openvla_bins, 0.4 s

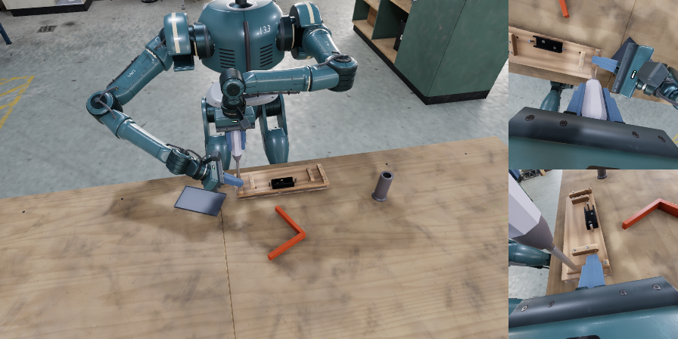R -50 42 1048, 82 31 49, 16 69 -71, 0. L -54 -73 987, 2 72 69, -99 12 -10, 29. Base. Camera 819, -2 -71 -70

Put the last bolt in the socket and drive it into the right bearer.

128 128 128 128 128 128 1 129 129 129 128 128 128 1 128 128 128
